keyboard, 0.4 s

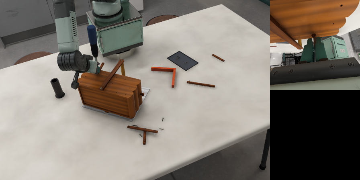R -233 734 881, 21 74 64, -95 0 31, 10. Camera 920, -5 70 71, 100 8 0

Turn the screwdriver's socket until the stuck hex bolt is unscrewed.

> z14
